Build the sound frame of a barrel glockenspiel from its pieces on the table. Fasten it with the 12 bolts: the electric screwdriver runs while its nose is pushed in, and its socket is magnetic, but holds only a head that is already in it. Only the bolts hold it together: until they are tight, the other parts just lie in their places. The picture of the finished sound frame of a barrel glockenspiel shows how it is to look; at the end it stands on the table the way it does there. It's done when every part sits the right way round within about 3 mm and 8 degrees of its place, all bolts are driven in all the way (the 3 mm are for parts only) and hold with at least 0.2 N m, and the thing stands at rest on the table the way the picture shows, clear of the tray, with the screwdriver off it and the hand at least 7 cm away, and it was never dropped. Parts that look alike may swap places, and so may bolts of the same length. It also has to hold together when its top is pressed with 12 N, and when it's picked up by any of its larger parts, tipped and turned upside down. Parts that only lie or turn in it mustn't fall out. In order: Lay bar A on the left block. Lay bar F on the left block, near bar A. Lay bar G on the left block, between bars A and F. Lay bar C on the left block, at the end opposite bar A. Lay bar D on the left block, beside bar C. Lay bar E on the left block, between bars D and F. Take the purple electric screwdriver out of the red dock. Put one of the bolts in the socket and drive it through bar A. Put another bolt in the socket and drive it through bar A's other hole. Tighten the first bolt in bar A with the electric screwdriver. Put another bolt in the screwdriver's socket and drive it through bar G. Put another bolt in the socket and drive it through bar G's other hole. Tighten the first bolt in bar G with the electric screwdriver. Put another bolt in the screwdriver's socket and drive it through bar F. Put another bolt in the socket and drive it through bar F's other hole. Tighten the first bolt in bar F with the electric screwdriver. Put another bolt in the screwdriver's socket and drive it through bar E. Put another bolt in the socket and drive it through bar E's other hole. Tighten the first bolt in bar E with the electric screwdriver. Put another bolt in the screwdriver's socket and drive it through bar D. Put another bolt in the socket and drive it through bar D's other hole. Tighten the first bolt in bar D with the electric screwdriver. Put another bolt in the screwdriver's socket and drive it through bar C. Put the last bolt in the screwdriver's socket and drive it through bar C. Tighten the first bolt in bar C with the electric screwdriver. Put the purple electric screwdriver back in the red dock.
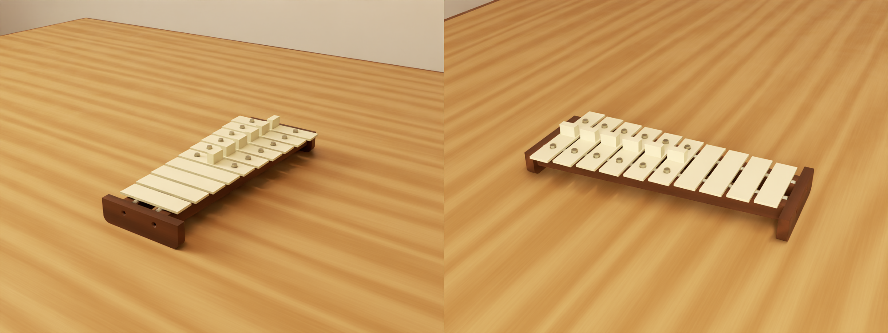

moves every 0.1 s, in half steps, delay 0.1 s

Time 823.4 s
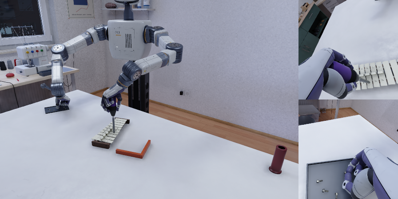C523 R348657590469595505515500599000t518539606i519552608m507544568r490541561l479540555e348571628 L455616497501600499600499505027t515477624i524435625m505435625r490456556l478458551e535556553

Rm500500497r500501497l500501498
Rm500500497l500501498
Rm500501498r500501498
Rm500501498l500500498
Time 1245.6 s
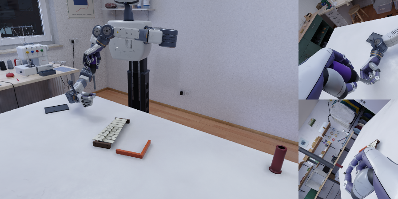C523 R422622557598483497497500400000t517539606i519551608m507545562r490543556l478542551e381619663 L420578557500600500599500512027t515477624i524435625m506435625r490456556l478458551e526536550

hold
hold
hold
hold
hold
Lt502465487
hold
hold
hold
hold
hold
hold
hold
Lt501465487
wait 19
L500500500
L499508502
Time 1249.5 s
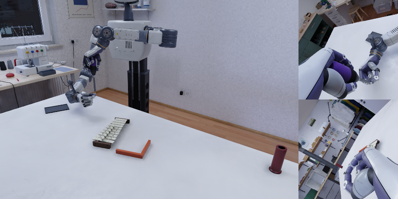C523 R422622557598483497497500400000t517539606i519551608m507545562r490543556l478542551e381619663 L420581557500600500599500513027t515477624i524435625m506435625r490456556l478458551e526537550

L500512500
L500506500
hold
L501498503
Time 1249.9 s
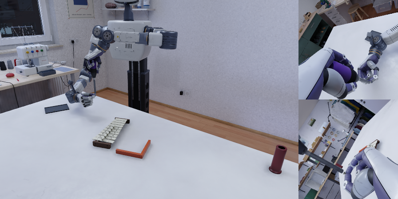C523 R422622557598483497497500400000t517539606i519551608m507545562r490543556l478542551e381619663 L420584557500600500599500512027t515477624i524435625m506435625r490456556l478458551e526538550

hold
hold
L500498500
hold
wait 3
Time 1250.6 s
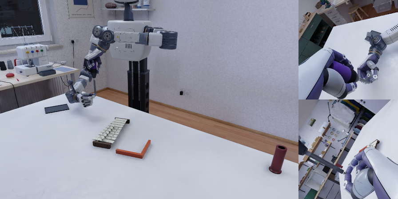C523 R422622557598483497497500400000t517539606i519551608m507545562r490543556l478542551e381619663 L420584557500600500599500512027t515477624i524435625m506435625r490456556l478458551e526538550

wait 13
L499500502
hold
L501500503
L502500501
Lt502465487
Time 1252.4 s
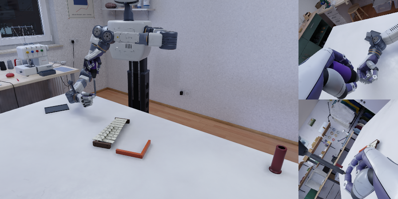C523 R422622557598483497497500400000t517539606i519551608m507545562r490543556l478542551e381619663 L420585557500600500599500512027t515477624i524435625m506435625r490456556l478458551e526539550

L500500500
hold
L500500500
L500498500
hold
Li497516495
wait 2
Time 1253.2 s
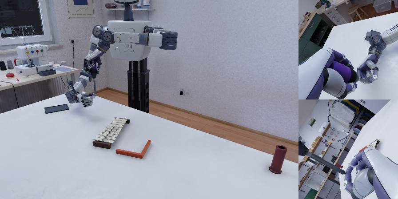C523 R422622557598483497497500400000t517539606i519551608m507545562r490543556l478542551e381619663 L420585557500600500599500512027t515477624i523435625m506435625r490456556l478458551e526539550

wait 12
Lm500513495
hold
hold
hold
hold
L501500498
hold
hold
L502500501
L501500503
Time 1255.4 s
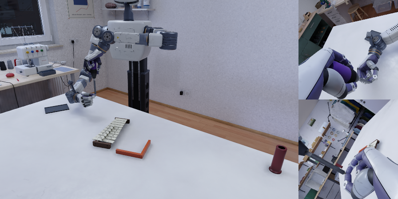C523 R422622557598483497497500400000t517539606i519551608m507545562r490543556l478542551e381619663 L421585557500600500599500512027t515477624i523435625m506435625r490456556l478458551e527539550

L498500504498496499500
L497500503498492499500
L496500500500488500500
L496498498500486500500
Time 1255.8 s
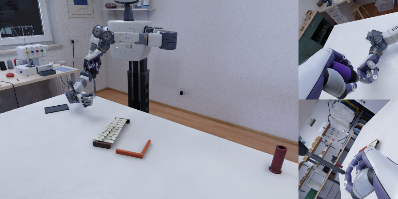C523 R422622557598483497497500400000t517539606i519551608m507545562r490543556l478542551e381619663 L420585557500600500598500518027t514477624i523435625m506435625r490456556l478458551e526539550

L499498497500484500500i498515495
L500500496500480500500
L502500496500474500500
L503500499498468499500
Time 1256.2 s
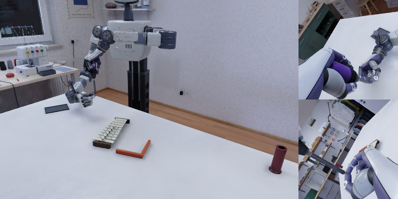C523 R422622556598483497497500400000t517539606i519551608m507545562r490543556l478542551e381619663 L420585556501600501595499533027t515477624i523435625m506435625r490456556l478458551e525538550

L502500501498466499500
L501500503498464499500
L501500503498466499500t501465487
L502500501500470500500e483490499
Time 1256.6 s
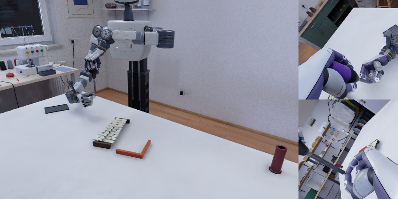C523 R422622557598483497497500400000t517539606i519551608m507545562r490543556l478542551e381619663 L420585556501600501583499556027t514477624i523435625m506435625r490456556l478458551e522537549

Re500500500 L502500501500478500500
L502498501498484499500e487492501
L500500500499490497500
hold
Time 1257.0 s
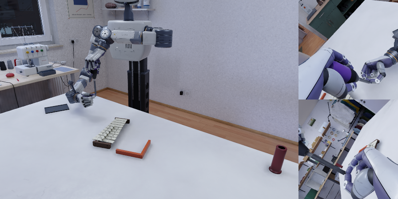C523 R422621556598482497497500400000t517539606i519551608m507545562r490543556l478542551e381619663 L420585556501600501575499566027t514477624i523435625m506435625r490456556l478458551e519535549

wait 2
Lt502465487
hold
Rt504517489i504484487
Rt503513493i503487491
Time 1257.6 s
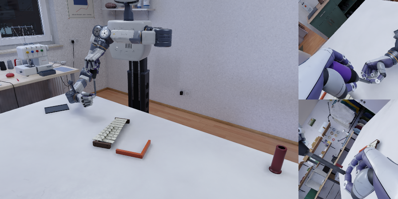C523 R422622557598483497497500400000t517539606i519551608m507545562r490543556l478542551e381619663 L420585556501600501575498566027t514477624i523435625m506435625r490456556l478458551e519536549

Rt502509495i502491493
Rt502507497i502493495
Rt501505498i501494496
Rt501503498i501495496
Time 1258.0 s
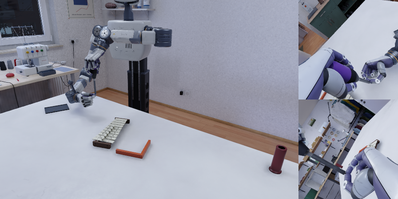C523 R422622557598483497497500400000t518539607i519551608m507545562r490543556l478542551e381619663 L420585556501600501575498566027t514477624i523435625m506435625r490456556l478458551e519536549

R499504502i501496497m500500501r500499501l501499501
R499506502t501502499i501497498m499500503r500499502l501499502
R500510500t500502499m499499504r500499503l501499503
R500512500i500498498m500499504r500499503l501499503
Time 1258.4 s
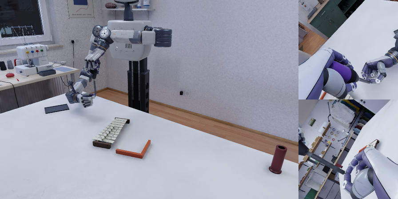C523 R422623557598483497497500400000t519538607i520551608m506545565r490542558l478541552e382619662 L420586556501600501575498566027t514477624i523435625m506435625r490456556l478458551e519536549

R499512502t499501499m500499504r500499503l500499503
R499512502t499501499i500498499m500500503r500499503l500499503
R500510500i500499500m500500503r500499503
R500506500i500499500
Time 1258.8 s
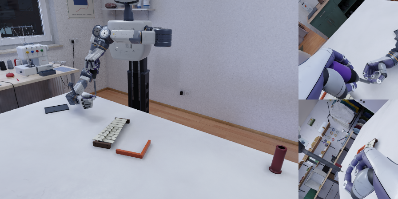C523 R422625557598483497497500400000t518539606i519550608m506544569r490541562l478540556e383619662 L420585556502600501575498566027t514477624i523435625m506435625r490456556l478458551e519535549

Ri500500499m500500502l501500501
Rm500500502r500500501
R500500500i500500499l500500501
Ri500499500
Ri500499500
Rr500500501
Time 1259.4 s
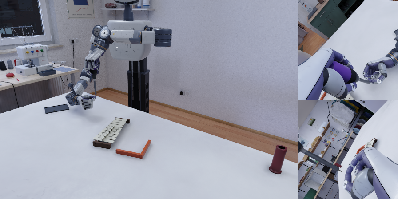C523 R422626557598483497497500400000t517539606i519551607m507543571r490541564l478540557e383619662 L420585556502600501575498566027t514477624i523435625m506435625r490456556l478458551e519535549

Lt503465487
Rm500500501
hold
hold
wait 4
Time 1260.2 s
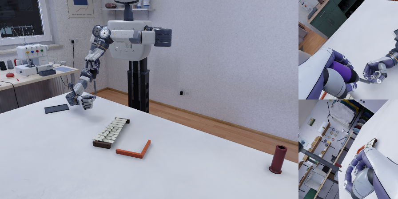C523 R422626557598483497497500400000t517539606i519551607m507543572r490541564l478540557e383619662 L420585556502600501575498566027t514477624i523435625m506435625r490456556l478458551e519535549

hold
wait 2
Lm500514494
hold
R489500504499498502500t501504498i501497498 L502498495
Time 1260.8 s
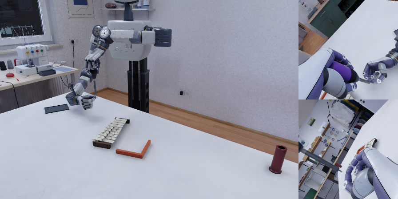C523 R422626557598483497497500400000t517539606i519551607m507543572r490541564l478540557e383619662 L420585556502600501575498566027t514477624i523435625m506435625r490456556l478458551e519535549

R465500511500496504500t501510495i502491495m500500498r500500498l500500499 L506498481500496500500
R448500519500492511500t501512493i502490493m500500497r500500497l500500498 L509498460500490500500
R458500525499486517500t502517489i503485489m500500497l501501498 L511502439500486500500
R470500533499480522500i503486489 L516508424500486500500
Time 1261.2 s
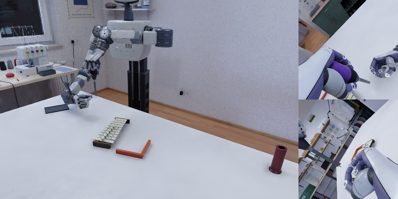C523 R414626561599490503503499400000t518540606i520550607m507543569r490541562l479540556e376617662 L422586548502600501571498571027t514477624i523435625m506435625r490456556l478458551e521536549

R472500538498478525500t502510494i502492494m500500501r500500501l501500501 L521514413500484500500
R465500544497476527500t501501498i500502499m500500502r500500502l500500502 L524518406498484499500e519508502
R458500545496474529500t500497501i499507501m499501504r500500505e444466504 L525522404498484499500
R455502543494474528500t500496501i499507501r500500502l500500502 L522522405500486500500
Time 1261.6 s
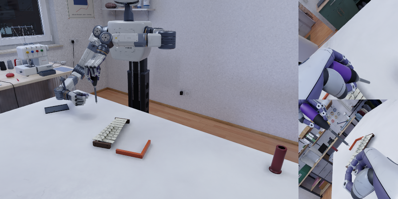C523 R406627570597510520520500402000t518540605i519552607m507543571r490540564l479540557e365612664 L427590529502600501562498578027t514477624i523435625m506435625r490456556l478458551e525538550

R454502541492474527500m500500502r500500502 L519522406499486502500
R455506539492474527500m500500502 L519530406497486501500
R450502535490476528500t500499500i500501500l500499501 L518528403498484499500
R448504530488476527500t500499500i500502500m500500501 L517530407498484499500
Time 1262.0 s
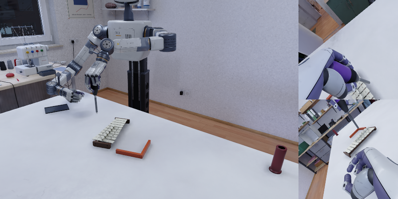C523 R396629579588531536538500407000t517537607i519557608m506544574r490540566l479540558e356604663 L432596508502600501553498585027t514477624i523435625m506435625r490456556l478458551e524542549

R445506526489474526500i500501500 L516530409498484499500
R445506522487474525500t500498500i499502500l500500501 L515534415498486499500e472516499
R447508516485474524500e477470479 L512534427497486501500
R444510513485474524500 L511532439497488501500
